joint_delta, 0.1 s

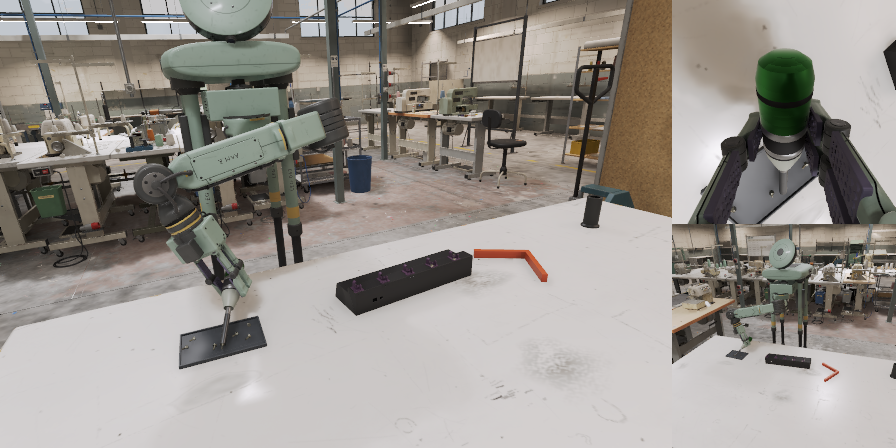R joints -23 106 97 109 84 101 126, 648 -147 63, 7 40 -91, 49 78 38, 37. Torso joints 604. Base. Camera 1355 -198 429, -87 35 -34, 39 92 -6

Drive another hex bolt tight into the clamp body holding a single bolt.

R490506493506499500502484 B500500500
